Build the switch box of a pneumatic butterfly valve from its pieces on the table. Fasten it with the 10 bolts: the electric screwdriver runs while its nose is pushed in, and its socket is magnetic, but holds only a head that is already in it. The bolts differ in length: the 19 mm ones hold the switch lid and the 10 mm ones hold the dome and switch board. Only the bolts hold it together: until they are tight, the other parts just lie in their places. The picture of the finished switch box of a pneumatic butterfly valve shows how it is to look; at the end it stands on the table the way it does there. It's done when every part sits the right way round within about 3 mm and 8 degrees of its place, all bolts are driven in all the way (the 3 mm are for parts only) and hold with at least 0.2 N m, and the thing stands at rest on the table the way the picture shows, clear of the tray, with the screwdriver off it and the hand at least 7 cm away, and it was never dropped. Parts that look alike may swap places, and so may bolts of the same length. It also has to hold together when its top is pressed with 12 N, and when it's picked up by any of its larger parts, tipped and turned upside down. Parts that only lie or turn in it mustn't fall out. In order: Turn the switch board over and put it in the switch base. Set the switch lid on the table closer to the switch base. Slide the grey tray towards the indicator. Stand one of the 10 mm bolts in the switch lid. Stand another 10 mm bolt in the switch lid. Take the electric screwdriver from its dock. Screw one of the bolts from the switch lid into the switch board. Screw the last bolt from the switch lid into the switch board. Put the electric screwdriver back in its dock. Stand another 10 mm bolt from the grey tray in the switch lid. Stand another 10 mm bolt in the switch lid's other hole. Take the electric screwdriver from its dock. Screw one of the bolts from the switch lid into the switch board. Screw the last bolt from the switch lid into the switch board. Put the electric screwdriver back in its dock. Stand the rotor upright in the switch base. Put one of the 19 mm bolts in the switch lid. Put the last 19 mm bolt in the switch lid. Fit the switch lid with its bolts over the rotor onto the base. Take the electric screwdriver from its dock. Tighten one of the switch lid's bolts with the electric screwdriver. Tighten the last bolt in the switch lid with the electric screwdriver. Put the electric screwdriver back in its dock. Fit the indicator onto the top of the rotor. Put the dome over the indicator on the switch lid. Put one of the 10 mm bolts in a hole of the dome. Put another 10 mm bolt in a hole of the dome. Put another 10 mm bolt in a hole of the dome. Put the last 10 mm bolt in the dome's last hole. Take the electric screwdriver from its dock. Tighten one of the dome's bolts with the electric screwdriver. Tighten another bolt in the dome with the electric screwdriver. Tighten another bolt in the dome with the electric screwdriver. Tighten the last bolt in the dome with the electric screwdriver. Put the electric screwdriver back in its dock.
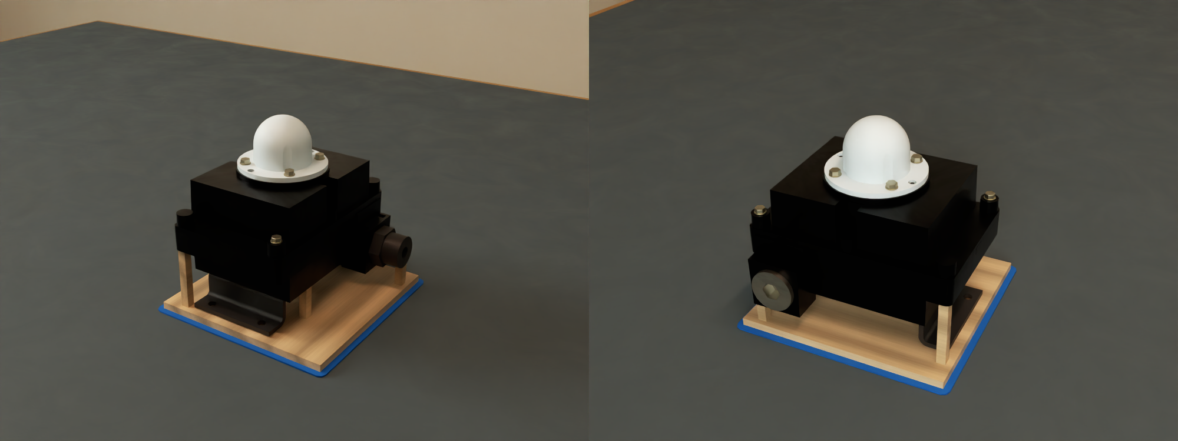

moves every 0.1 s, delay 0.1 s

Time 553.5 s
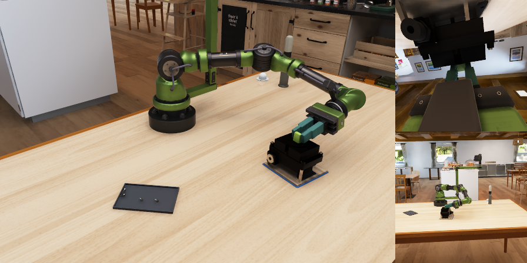C529 R568614449420525445557500418021e554582526

hold
hold
hold
hold
hold
hold
R500501500500500500511
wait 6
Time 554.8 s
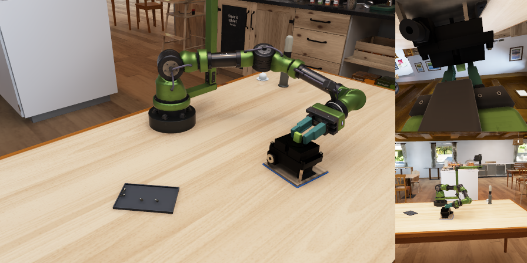C529 R568614448420525445557500418032e554582526

hold
hold
hold
hold
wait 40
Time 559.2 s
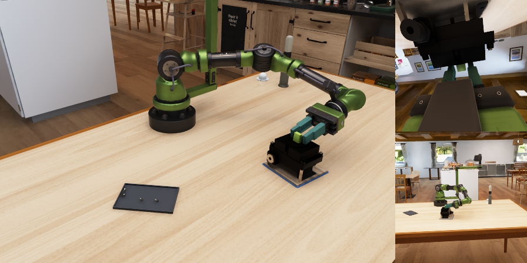C529 R568614448420525445557500418032e554582526

hold
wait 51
R500499500
R500496500
R500491500
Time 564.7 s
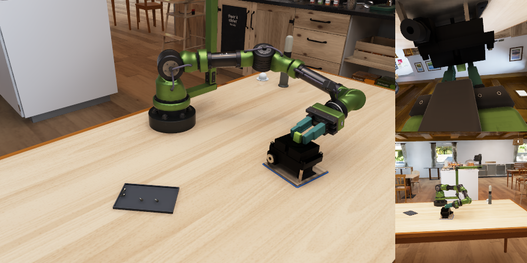C529 R568614448420525445557500418032e554582526

R500484501501500500500
R500481504503499500500
R500483509506499500500
R500488515510498500500
